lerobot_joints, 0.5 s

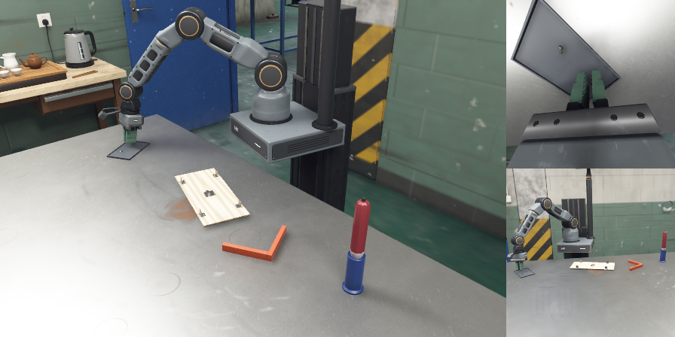R joints 32 52 88 11 33 131, 528 -263 791, 16 3 -99, 14 -99 0, 9. Torso joints 480. Base. Camera 825 1337 1477, -40 -79 -47, -89 46 -2
{"j1.pos": 31.6, "j2.pos": 51.8, "j3.pos": 87.9, "j4.pos": 11.4, "j5.pos": 33.4, "j6.pos": 131.4, "grip.pos": 10, "t1.pos": 480.2, "forward.pos": 0.0, "left.pos": 0.0, "turn_left.pos": 0.0}

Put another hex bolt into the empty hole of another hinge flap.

{"j1.pos": 31.4, "j2.pos": 53.3, "j3.pos": 87.1, "j4.pos": 11.7, "j5.pos": 32.6, "j6.pos": 131.3, "grip.pos": 10, "t1.pos": 480.2, "forward.pos": 0.0, "left.pos": 0.0, "turn_left.pos": 0.0}
